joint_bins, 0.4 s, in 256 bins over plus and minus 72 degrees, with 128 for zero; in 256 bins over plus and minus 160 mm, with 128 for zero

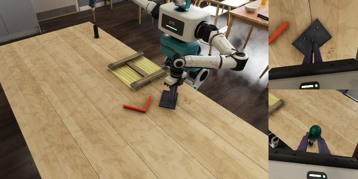R joints 142 74 -101 25 -81 111 108, 381 -695 291, 53 31 -79, 51 -86 0, 32. L joints 87 66 -87 106 -91 91 -47, 438 334 29, 0 0 -100, -100 -3 0, 6. Torso joints 224. Base. Camera 1138 889 839, -46 -61 -65, -80 60 -1

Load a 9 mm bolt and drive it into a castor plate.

128 128 128 128 128 128 128 0 127 127 126 129 127 125 129 16 128 128 128 128
